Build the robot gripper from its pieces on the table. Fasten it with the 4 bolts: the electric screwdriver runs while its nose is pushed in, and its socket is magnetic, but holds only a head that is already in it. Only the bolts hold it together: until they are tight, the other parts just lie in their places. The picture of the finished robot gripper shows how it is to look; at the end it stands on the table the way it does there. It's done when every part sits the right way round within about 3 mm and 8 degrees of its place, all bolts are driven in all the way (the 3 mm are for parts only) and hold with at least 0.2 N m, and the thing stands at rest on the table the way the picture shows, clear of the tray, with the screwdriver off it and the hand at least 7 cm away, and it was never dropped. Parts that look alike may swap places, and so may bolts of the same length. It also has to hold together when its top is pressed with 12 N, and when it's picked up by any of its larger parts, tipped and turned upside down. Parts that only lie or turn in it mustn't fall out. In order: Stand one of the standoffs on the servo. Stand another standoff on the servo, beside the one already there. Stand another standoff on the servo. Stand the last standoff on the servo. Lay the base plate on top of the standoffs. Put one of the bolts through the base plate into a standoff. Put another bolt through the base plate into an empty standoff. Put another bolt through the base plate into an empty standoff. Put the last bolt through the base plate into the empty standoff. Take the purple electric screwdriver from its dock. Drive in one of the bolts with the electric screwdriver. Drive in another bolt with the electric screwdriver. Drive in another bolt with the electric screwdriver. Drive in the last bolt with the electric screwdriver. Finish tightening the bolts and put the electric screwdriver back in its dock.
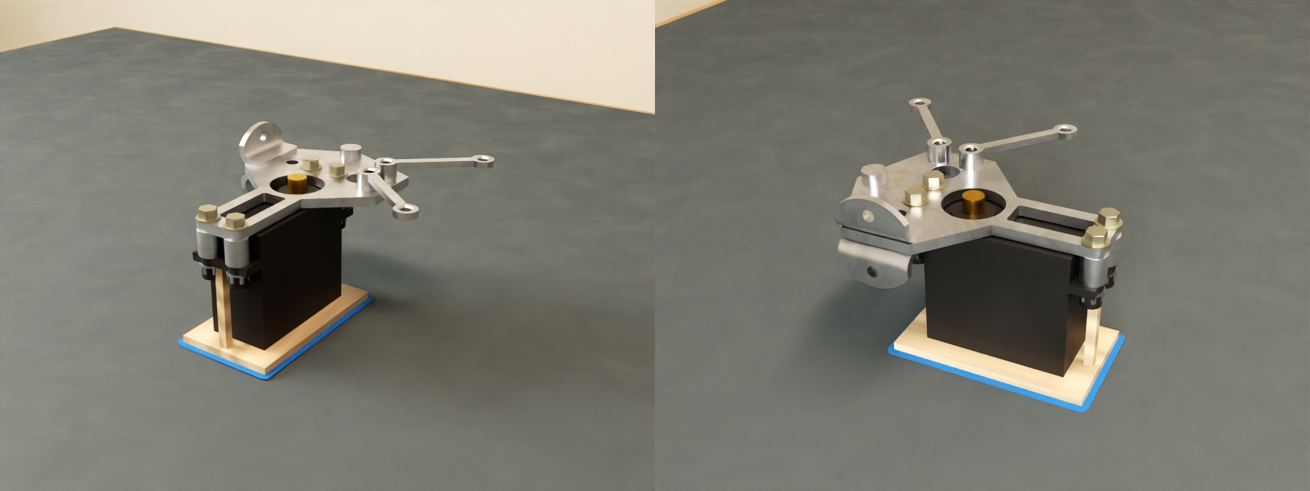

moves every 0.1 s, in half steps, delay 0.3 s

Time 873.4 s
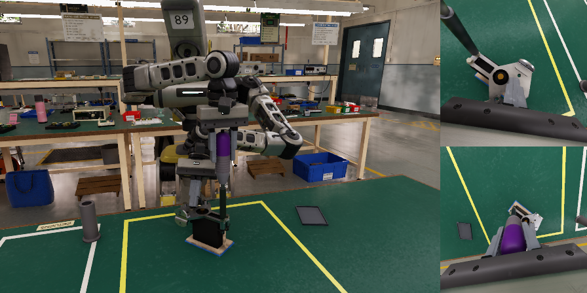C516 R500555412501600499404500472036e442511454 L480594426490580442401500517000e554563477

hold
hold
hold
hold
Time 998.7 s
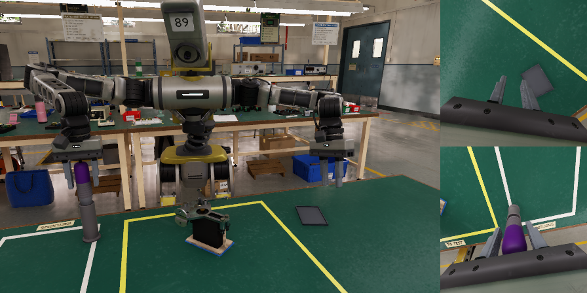C516 R408578426500600499404500472056e359510479 L578584436504597477438520576030e599535517

R499458502
R496438502
R495428501
R497426501
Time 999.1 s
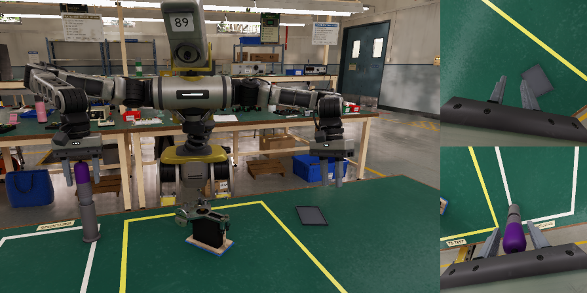C516 R408575426500600499404500472056e359510479 L578584436504597477438520576030e599535517

R500434500
R501450498
R501468498
R500484500
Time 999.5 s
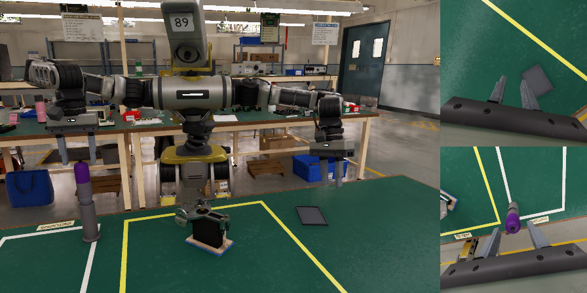C516 R407560427501600498404500472056e359506481 L578584436504597477438520576030e599535517

R500496500
hold
hold
hold
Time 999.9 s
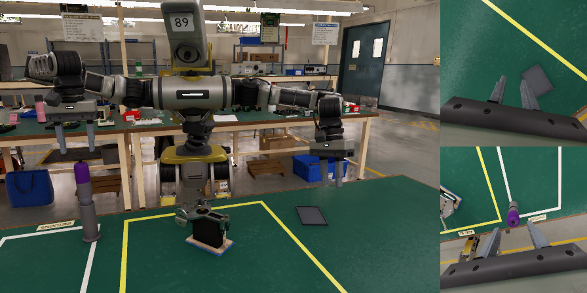C516 R407554426500600498404500472056e359504481 L578584436504597477438520576030e599535517

hold
hold
hold
hold
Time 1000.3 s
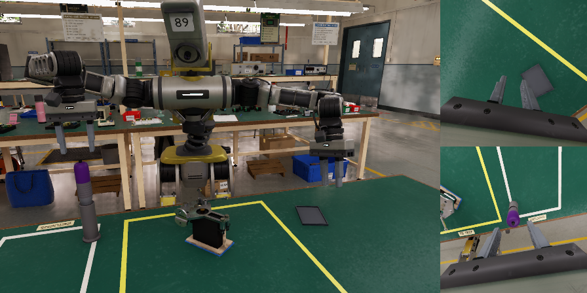C516 R407554426500600499404500472056e359504481 L578584436504597477438520576030e599535517

hold
hold
hold
hold
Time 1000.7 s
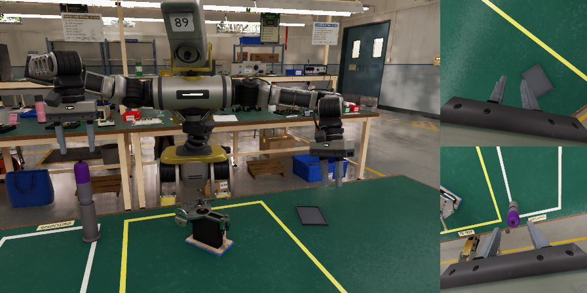C516 R407554426500600499404500472056e359504481 L578584436504597477438520576030e599535517

done
